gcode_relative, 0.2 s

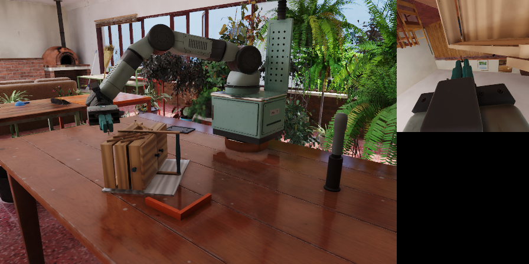R 630 -73 957, 38 91 -18, -92 39 -1, 6. Camera 1039 683 1165, -70 -66 -27, -68 73 -1

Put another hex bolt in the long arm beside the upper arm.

G91 G1 X0.3 Y0.6 Z-5.4 A0.1 B0.1 C-0.3 S0.2
